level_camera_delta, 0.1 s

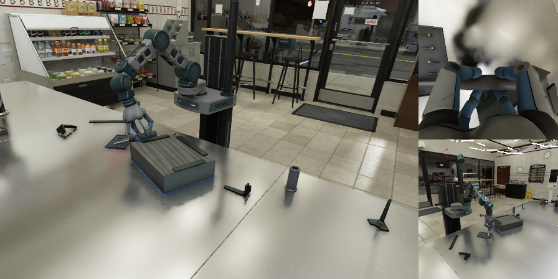R -289 540 1199, 33 95 -1, 65 -23 -73, 43, tips 0 -31 155, 32 0 155, 0 31 155, -31 0 155. Base. Camera 1358, 2 41 91, 100 -5 0

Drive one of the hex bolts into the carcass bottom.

R499496503500499499485t500518493i466501482m500466480r531501483
